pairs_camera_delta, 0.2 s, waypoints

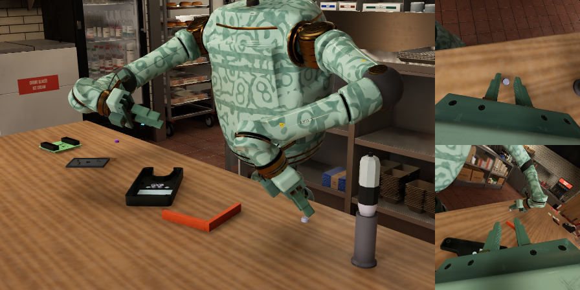R -153 -63 1343, 91 32 -25, -9 -45 -89, 28. L 193 139 1188, 56 73 38, 29 26 -92, 28. Base. Camera 1266, -2 -96 -28

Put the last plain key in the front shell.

L: position x=+2 y=+8 z=+3 | base forward=+0 left=+0 turn_left=+0.0
